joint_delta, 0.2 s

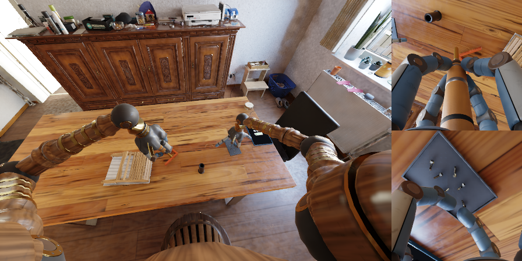R joints 57 61 -108 75 64 -68 21, 673 -403 37, 0 0 -100, 99 11 0, 9, tips 0 -14 163, 146 0 158, 0 14 163, -146 0 157. L joints 56 65 -89 139 71 -94 50, 478 100 389, 9 -25 -97, -85 48 -20, 23, tips 0 23 178, 23 -1 179, -1 -20 179, -20 0 179. Torso joints 510. Base. Camera 112 -11 988, 61 -9 -79, -14 -99 0

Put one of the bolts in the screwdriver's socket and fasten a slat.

R497495503499492501521501t500500500i500500500m500500500r499500500 L500500501501501500500485t498479488i467498479m500531481r530498481 B500500500
